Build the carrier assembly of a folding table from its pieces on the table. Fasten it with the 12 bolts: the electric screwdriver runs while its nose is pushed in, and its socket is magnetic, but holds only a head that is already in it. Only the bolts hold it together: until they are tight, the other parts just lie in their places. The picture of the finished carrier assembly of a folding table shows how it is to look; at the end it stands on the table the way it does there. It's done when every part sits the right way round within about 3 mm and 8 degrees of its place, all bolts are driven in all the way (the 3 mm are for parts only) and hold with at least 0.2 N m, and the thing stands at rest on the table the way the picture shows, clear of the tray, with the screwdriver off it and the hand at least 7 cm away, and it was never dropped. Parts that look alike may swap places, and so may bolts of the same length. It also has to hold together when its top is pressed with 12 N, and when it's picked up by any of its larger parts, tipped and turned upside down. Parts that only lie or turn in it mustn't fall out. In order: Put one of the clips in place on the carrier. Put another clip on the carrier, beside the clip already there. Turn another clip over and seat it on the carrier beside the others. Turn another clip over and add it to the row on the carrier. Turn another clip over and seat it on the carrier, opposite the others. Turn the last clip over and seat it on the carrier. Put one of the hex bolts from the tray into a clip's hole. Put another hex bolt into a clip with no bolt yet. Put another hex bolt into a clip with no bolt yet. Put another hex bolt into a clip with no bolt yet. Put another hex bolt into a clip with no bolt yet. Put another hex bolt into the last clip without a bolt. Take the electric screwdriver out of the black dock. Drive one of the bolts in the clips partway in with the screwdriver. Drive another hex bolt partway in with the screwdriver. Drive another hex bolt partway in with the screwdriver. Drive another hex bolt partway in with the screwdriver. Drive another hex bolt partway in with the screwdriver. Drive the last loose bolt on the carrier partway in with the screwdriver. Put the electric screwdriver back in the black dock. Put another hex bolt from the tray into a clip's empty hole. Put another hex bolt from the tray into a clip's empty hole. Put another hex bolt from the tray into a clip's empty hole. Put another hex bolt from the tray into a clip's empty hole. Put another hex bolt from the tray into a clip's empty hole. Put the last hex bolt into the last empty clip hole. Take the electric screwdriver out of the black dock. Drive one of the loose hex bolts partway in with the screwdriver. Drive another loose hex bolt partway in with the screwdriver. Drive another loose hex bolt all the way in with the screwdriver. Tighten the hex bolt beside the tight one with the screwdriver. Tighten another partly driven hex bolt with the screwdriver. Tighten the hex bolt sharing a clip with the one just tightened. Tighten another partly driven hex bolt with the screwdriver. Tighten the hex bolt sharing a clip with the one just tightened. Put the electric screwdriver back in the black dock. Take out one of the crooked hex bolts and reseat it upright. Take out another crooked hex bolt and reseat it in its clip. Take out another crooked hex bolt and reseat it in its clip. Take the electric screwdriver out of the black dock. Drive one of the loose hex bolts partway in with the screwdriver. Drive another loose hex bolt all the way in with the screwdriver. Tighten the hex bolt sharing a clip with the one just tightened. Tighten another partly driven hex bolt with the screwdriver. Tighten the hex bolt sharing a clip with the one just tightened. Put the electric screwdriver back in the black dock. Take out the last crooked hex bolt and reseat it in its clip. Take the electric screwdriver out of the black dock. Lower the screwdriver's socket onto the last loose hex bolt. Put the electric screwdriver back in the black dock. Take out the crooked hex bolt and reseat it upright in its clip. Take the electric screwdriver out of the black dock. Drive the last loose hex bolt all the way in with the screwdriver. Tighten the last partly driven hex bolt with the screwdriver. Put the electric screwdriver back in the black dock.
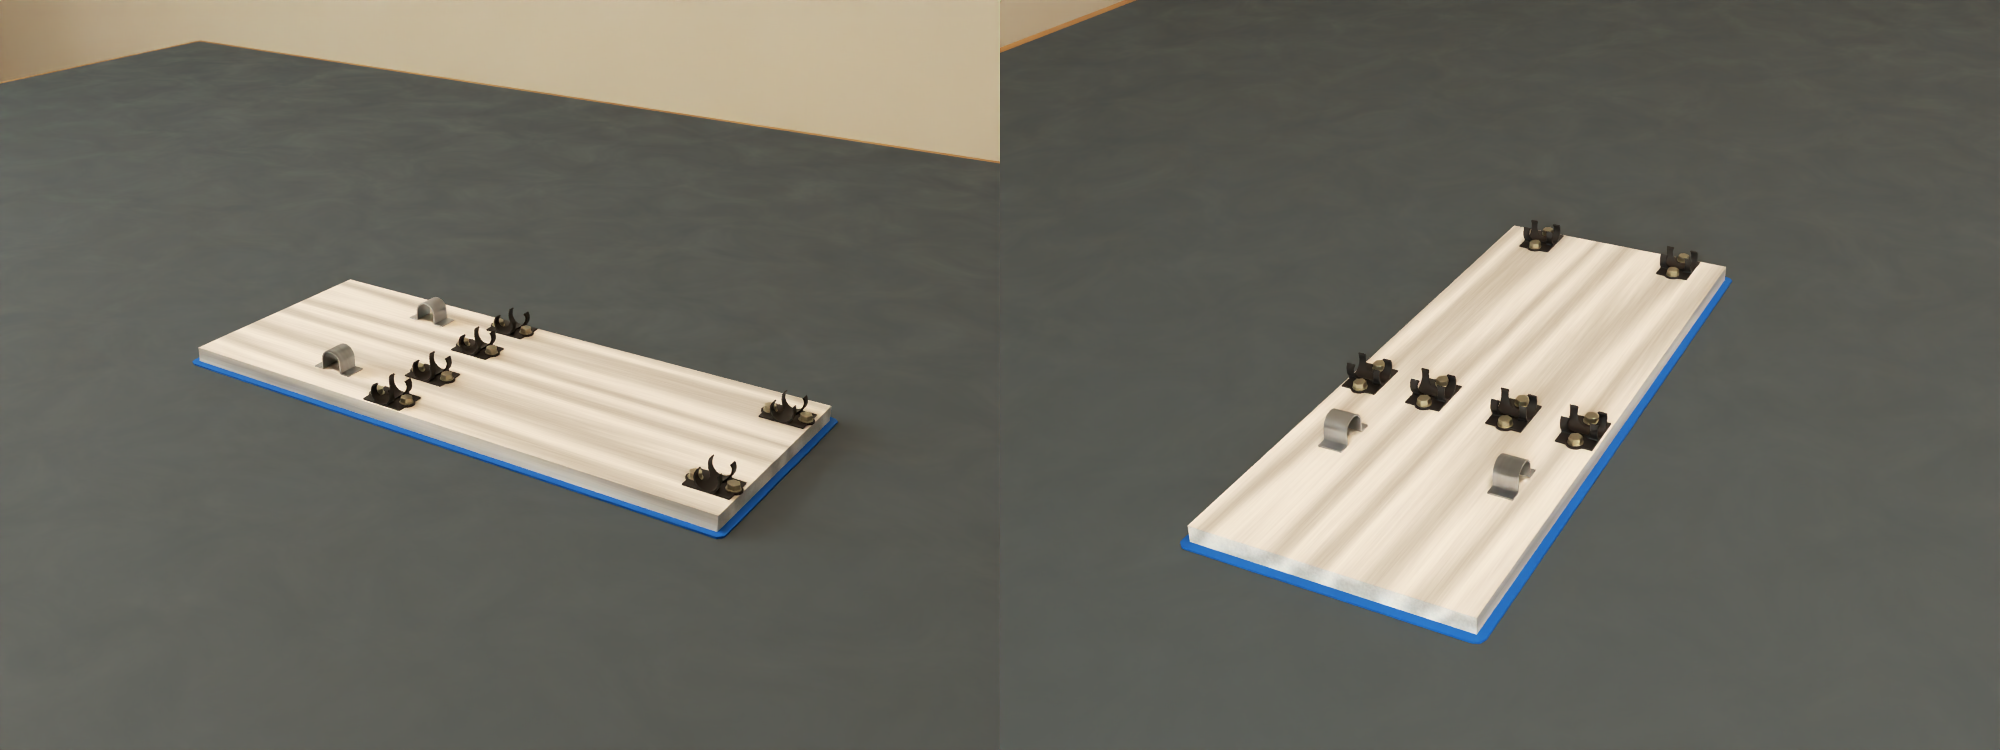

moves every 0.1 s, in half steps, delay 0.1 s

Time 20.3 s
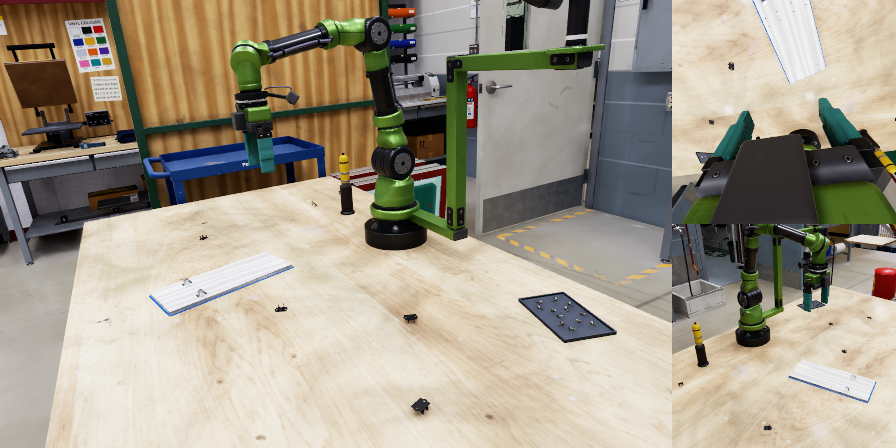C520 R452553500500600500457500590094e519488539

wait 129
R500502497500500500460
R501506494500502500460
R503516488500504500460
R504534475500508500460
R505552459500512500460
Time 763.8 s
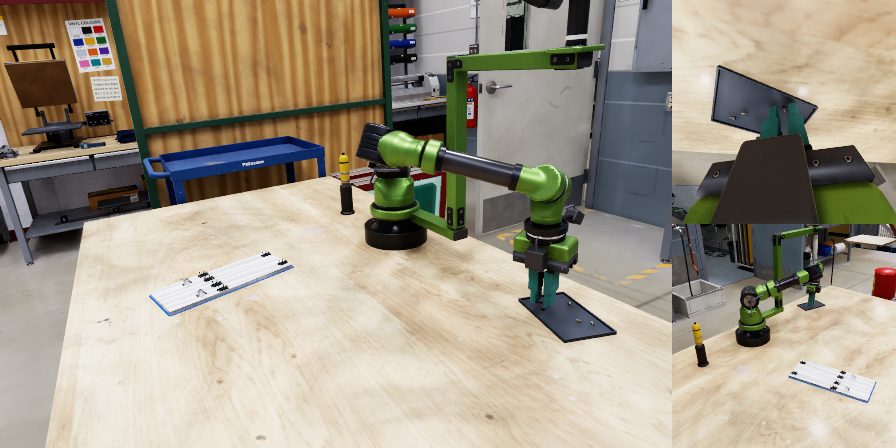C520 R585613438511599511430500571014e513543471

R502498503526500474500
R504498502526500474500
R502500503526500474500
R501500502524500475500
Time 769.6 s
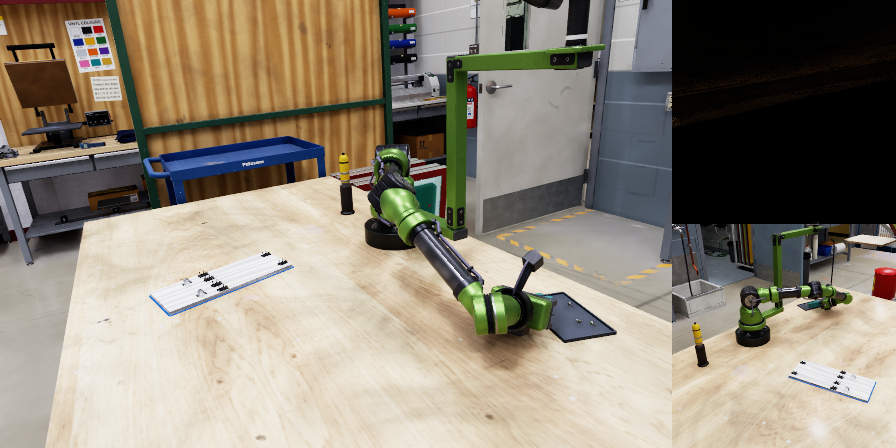C520 R586613439567534566430500571006e520564467

R496466501500502500500
R483468497498510504500
R464480494495520506500
R438492493493534510500
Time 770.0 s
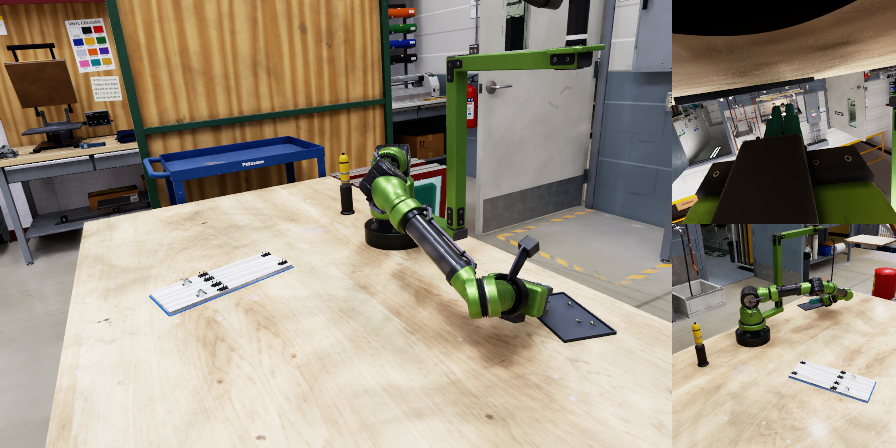C520 R583608439571537560435500576006e512556469

R414496491491546514500
R401498490491552519500
R395498492491554521500e404422579
R394500493492556523500
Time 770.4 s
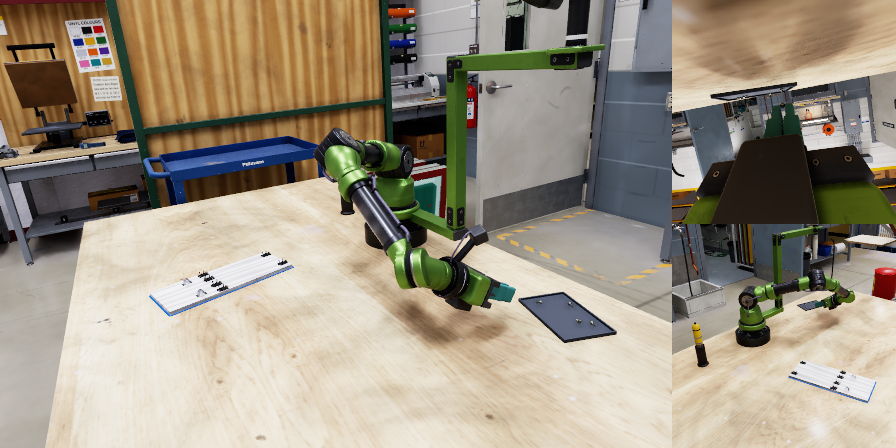C520 R563607437582550529467499595006e490539483

R396500493494556522500
R398500495498556524500
R396498496500556524500
R397498498502556523500
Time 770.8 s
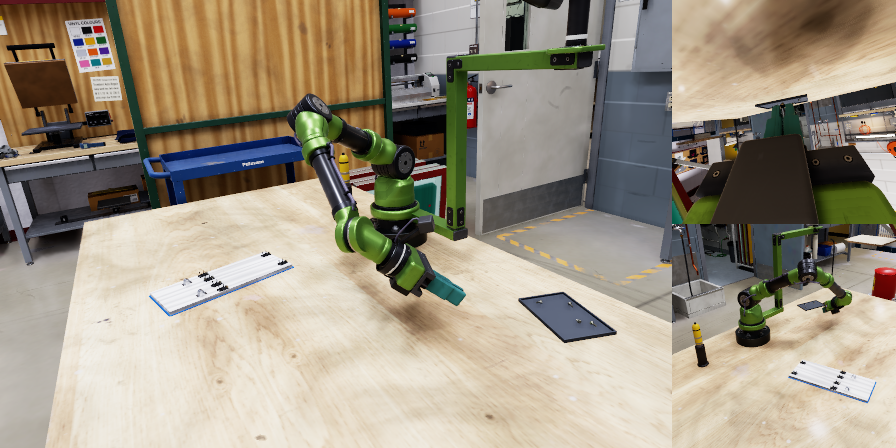C520 R540607436576564493509500600006e481523500

R398500499505556521500
R399500504508556521500
R399498507511556522500
R398498509512556521500
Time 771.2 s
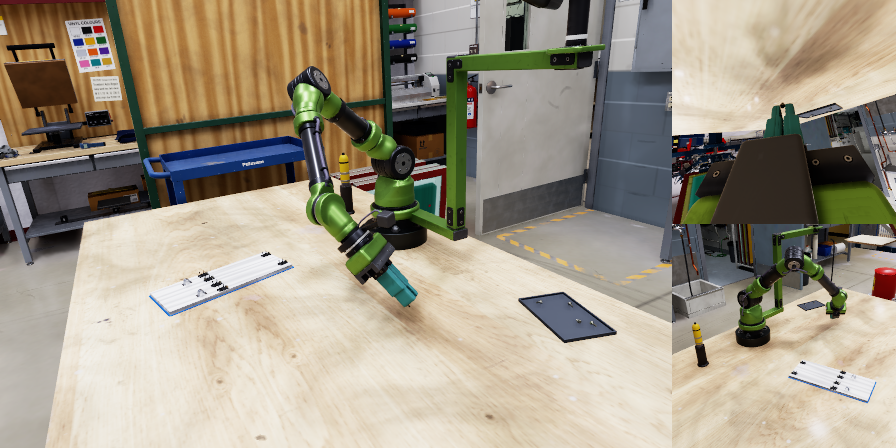C520 R518606436557576468550499587006e484511512

R399500514514556519500
R398502517516556518500
R400500518517556517500
R402500524518556514500
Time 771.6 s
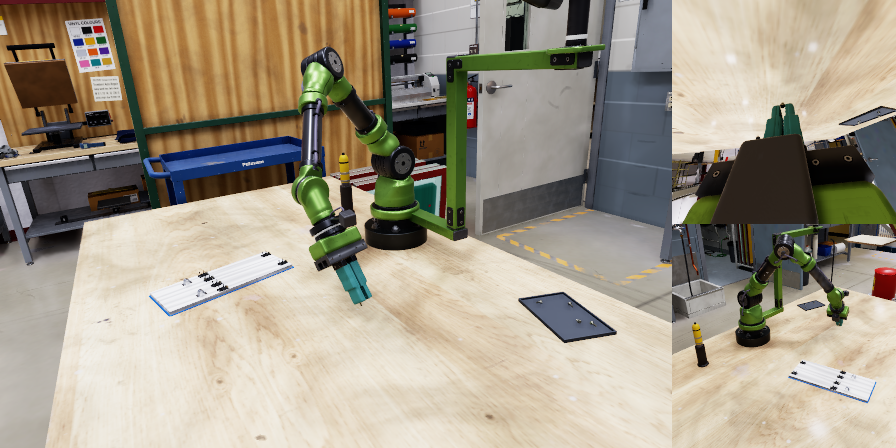C520 R497607440530586459581499559006e493502517

R401500530519556513500
R400500533521556509500
R400500535523556508500
R400502540524558505500
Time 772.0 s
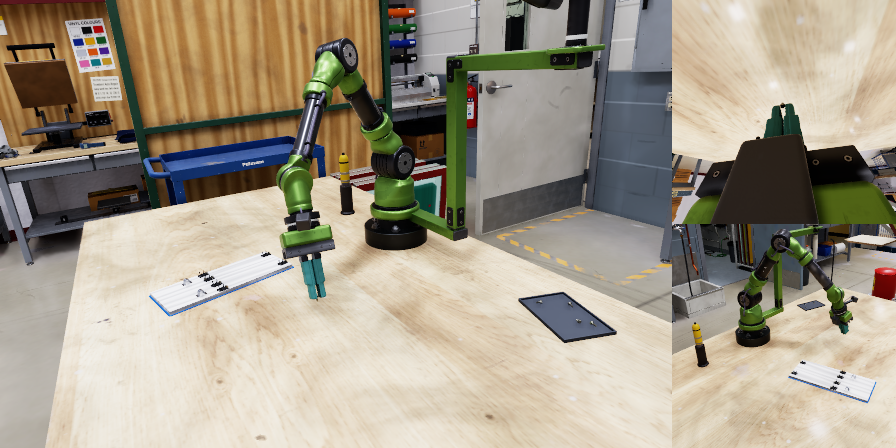C520 R475607447508594465598499521006e500499515

R400502543524558502500e505508479
R399502548523556501500
R401500554523556498500
R404500555524558495500
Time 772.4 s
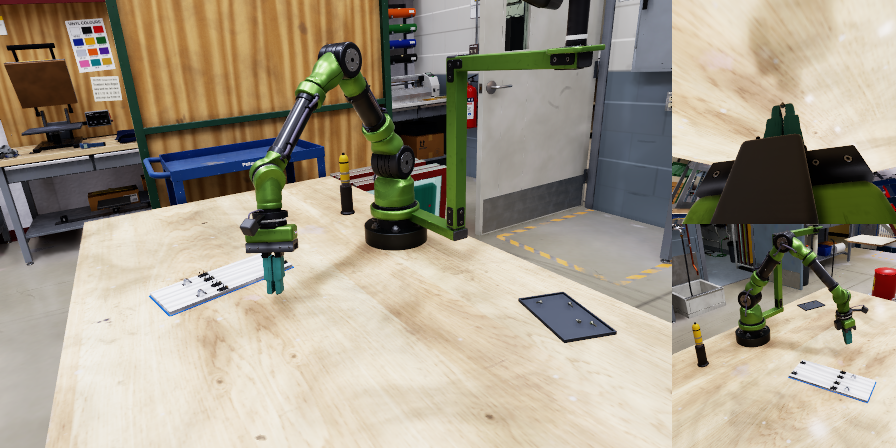C520 R454607457496598481598500479006e499502510

R403502558523558494500
R403502560521556492500
R403502560519556489500
R413502553516550488500
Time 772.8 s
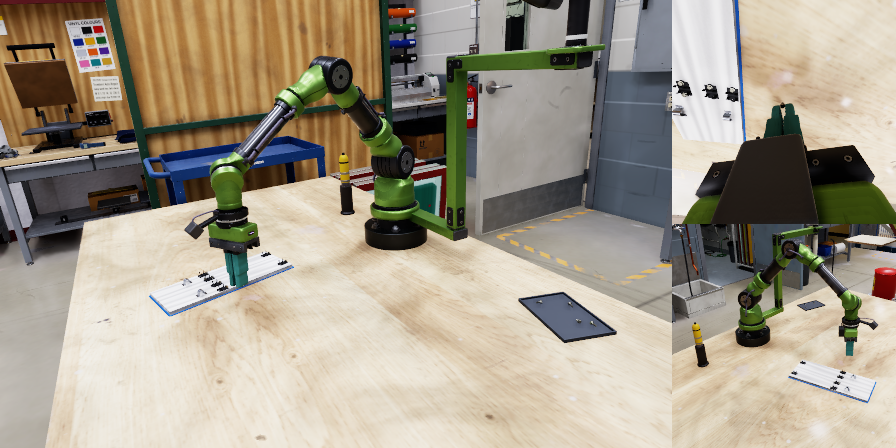C520 R433607470499600499580500440006e491510505

R428502547513542491500
R450506534508530494500
R470514519504516495500
R486518508
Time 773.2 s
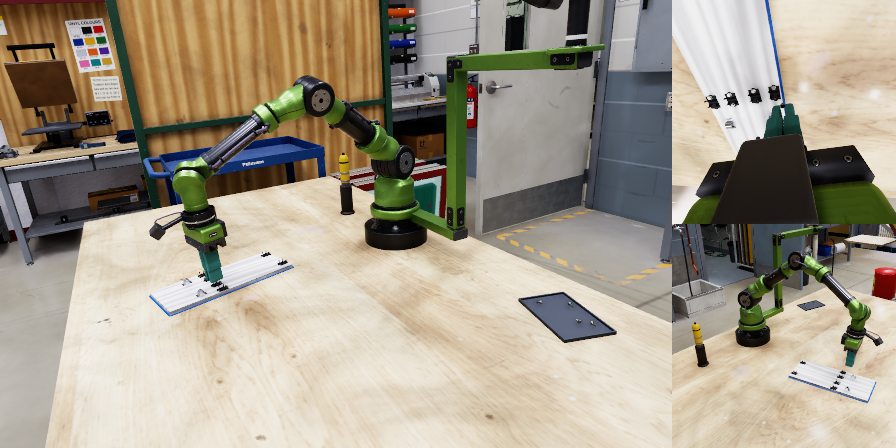C520 R421608477506600505564500423006e483519503

R497516502
hold
R502504499
hold
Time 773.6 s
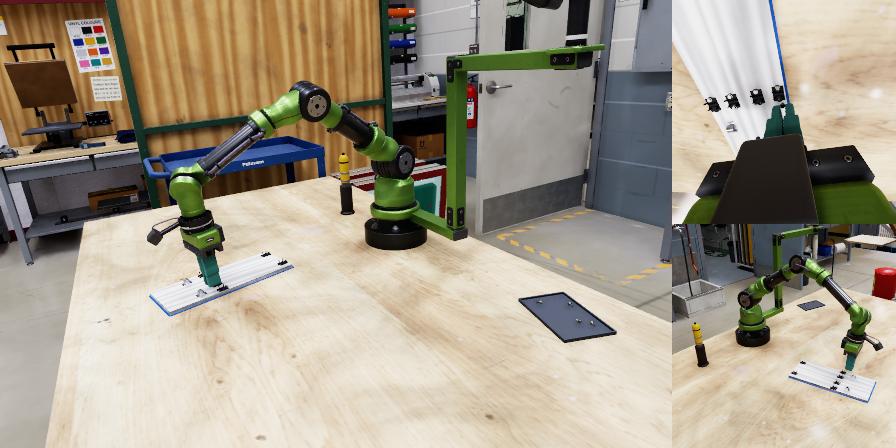C520 R421611478506600505564500423006e482520503

hold
R500500500500502500500
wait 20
R497500502
R495500506
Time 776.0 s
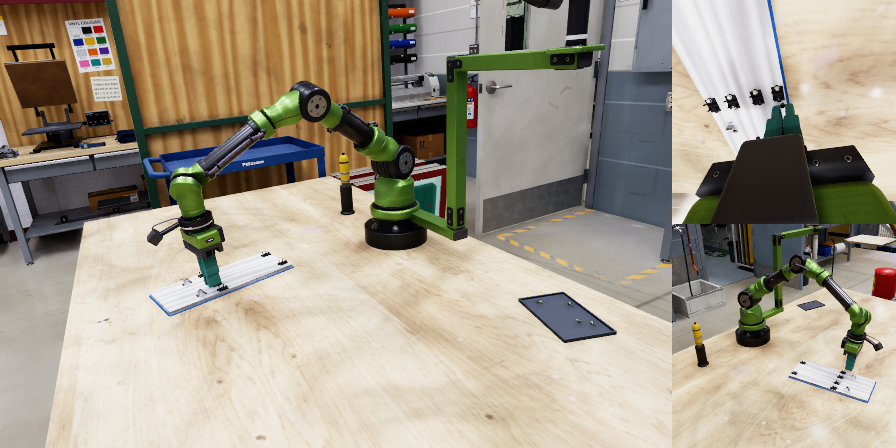C520 R421611478506600505563500423006e482520503

R487502517500498500500
R479504525
R476504528
R479504525
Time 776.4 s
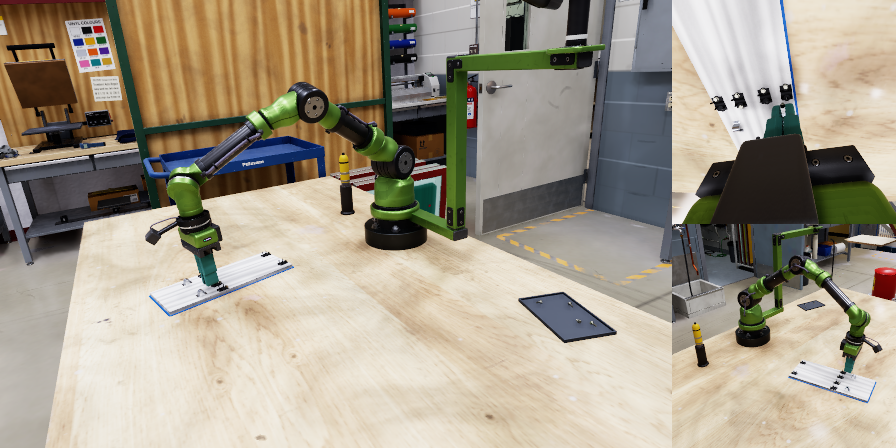C520 R417611481506600505564500423006e479521505

R484504519
R493506510500498500500
R498510504
R500512500
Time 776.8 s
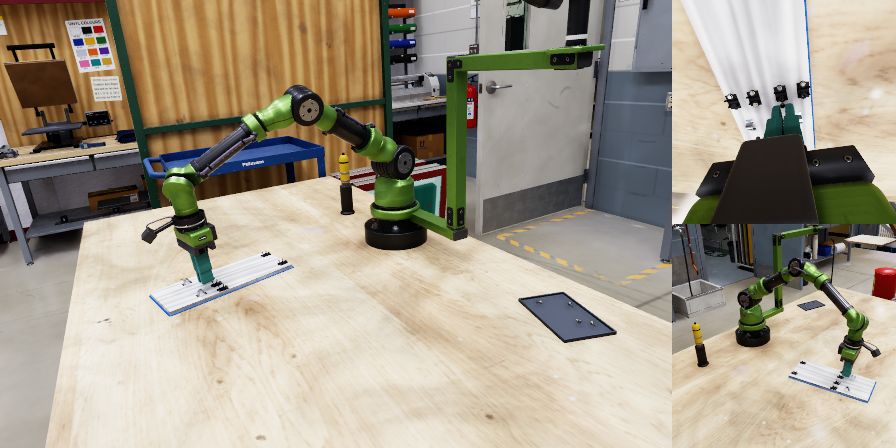C520 R415612485506600505565500424006e478522505

R500510500
R500506500
hold
hold
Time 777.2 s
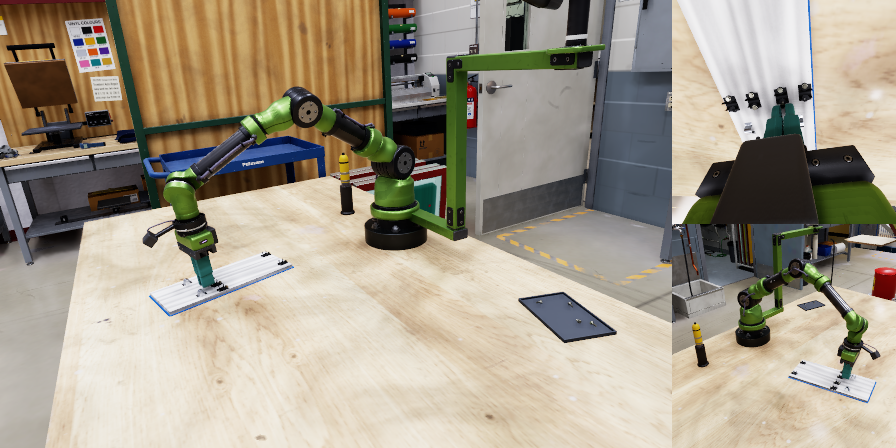C520 R415614485506600505565500424006e477523505

hold
hold
Re508504487
hold
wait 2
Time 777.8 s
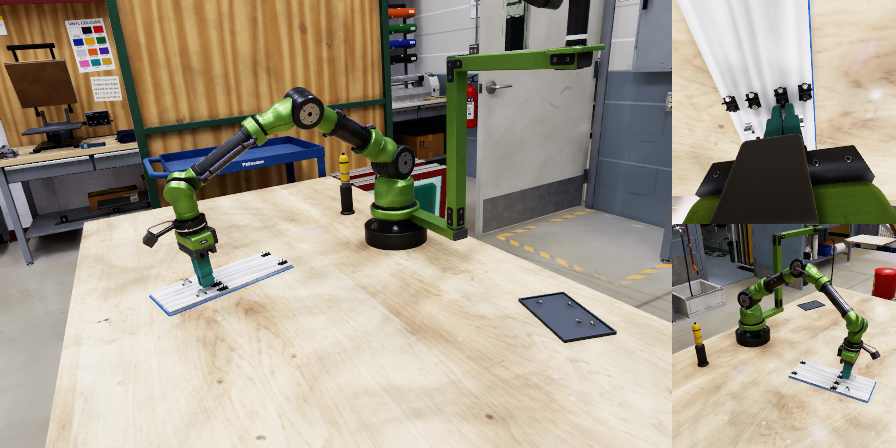C520 R415614485506600505565500424006e478523504

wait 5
R500500500500502500500
R500500500500506500500
R500502500
R500504500
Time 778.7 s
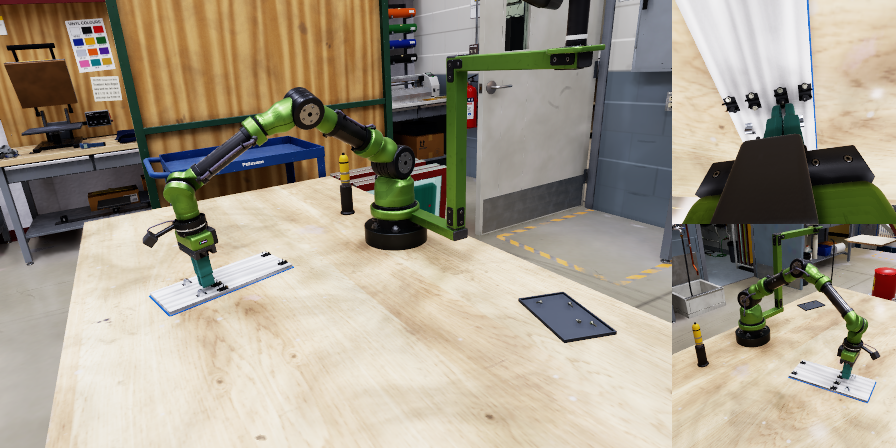C520 R415614485506600505563500422006e478523503

R500506500
R500506500
hold
hold
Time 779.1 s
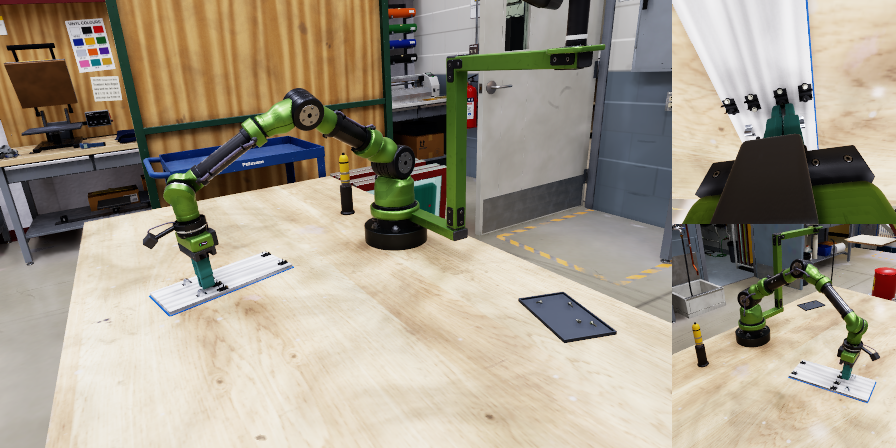C520 R415615485506600505563500422006e478524503

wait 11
R500500500500498500500
R500500500500496500500
R500502500500496500500
hold
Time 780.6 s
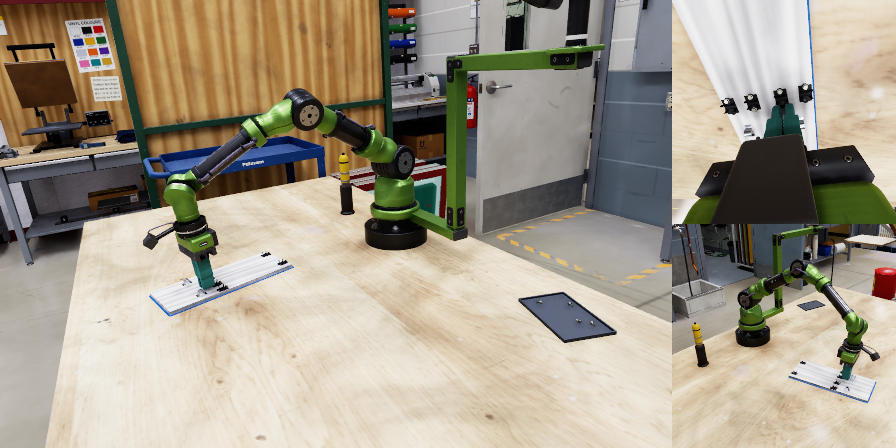C520 R415615485506600505564500423006e478524503

R500504500
R500506500
hold
hold
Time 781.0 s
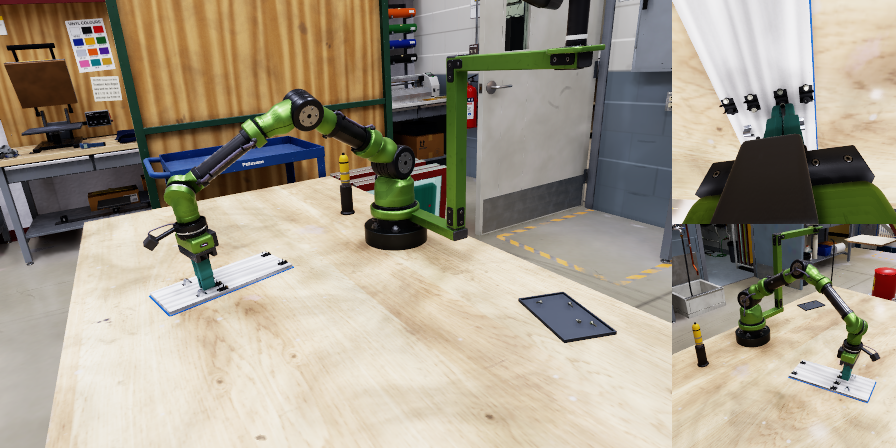C520 R415616485506600505564500424006e478524503

hold
hold
hold
Re505508486
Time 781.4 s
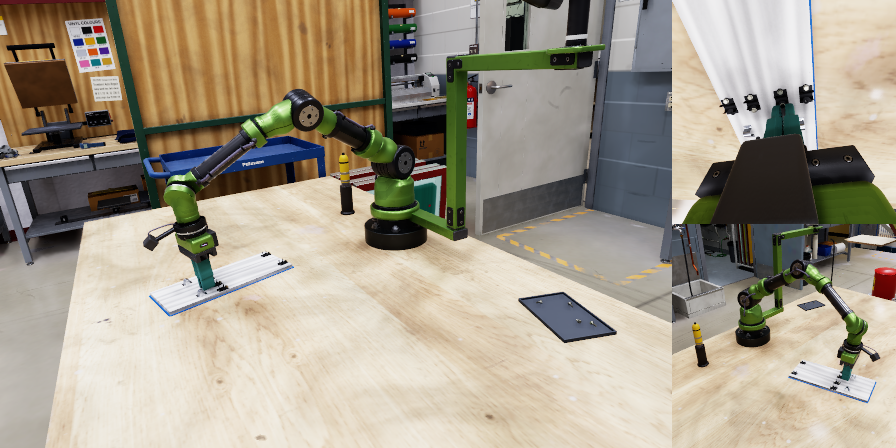C520 R415616485506600505564500424006e478524503

hold
hold
hold
hold
R500502500
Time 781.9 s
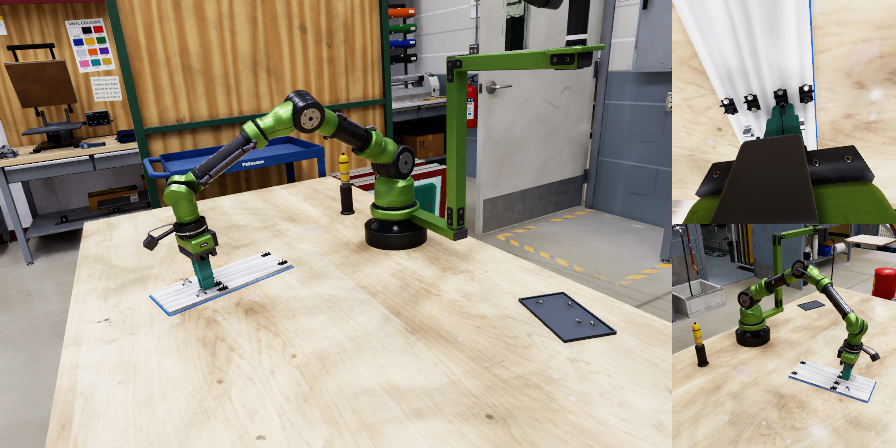C520 R415616485506600505564500423006e479525502

R500500500
R500498500500502500500
R498498501500504500500
R498498501500506500500
R498500501500506500500
